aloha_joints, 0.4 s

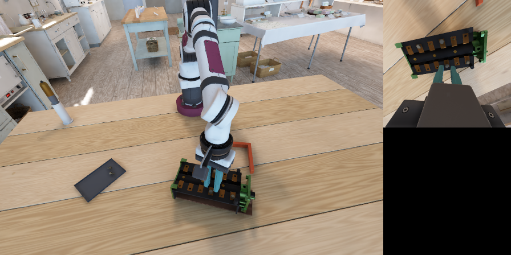R joints 3 51 66 -22 71 -161, 523 -39 109, 4 -3 -100, 66 75 0, 18. Camera 762 -117 539, -74 10 -66, 17 98 -4
[0.059, 0.896, 1.155, -0.380, 1.236, -2.802, 0.22]

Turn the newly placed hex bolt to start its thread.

[0.070, 0.935, 1.086, -0.378, 1.320, -2.857, 0.23]
